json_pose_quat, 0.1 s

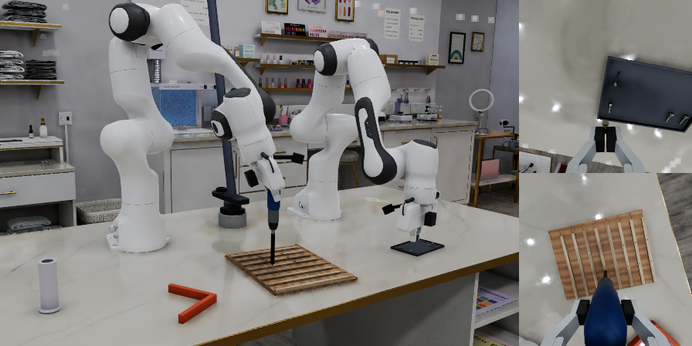R 458 -144 213, 10 34 -94, 94 -33 -2, 34. L 556 302 54, -2 -3 -100, -29 96 -2, 2. Camera 1574 -923 509, -82 54 -17, 55 84 1
{"right": {"position": [0.458, -0.144, 0.213], "rotation": [0.110, -0.804, -0.567, -0.140], "gripper": 0.034}, "left": {"position": [0.556, 0.302, 0.054], "rotation": [0.013, 0.148, -0.989, 0.013], "gripper": 0.002}}

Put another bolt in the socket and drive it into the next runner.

{"right": {"position": [0.458, -0.144, 0.211], "rotation": [0.106, -0.804, -0.568, -0.142], "gripper": 0.000}, "left": {"position": [0.561, 0.252, 0.063], "rotation": [0.036, 0.191, -0.980, 0.037], "gripper": 0.003}}
